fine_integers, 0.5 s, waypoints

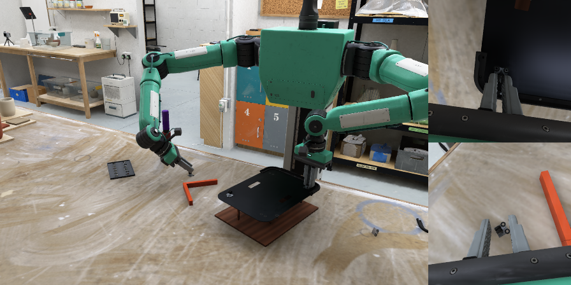R 463 -297 38, -51 51 -69, 72 69 -2, 26. L 446 171 97, 0 0 -100, -27 -96 0, 8. Base. Camera 1474 408 650, -80 -47 -38, -51 86 1
46266,-29678,3768,-9318,-21708,-3746,2619,44610,17127,9704,-31113,4278,-37,818,0,0,0

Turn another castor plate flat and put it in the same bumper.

46194,-29814,4111,-16906,-21789,-3517,2619,44613,17133,9699,-31108,4279,-41,819,-2,2,2
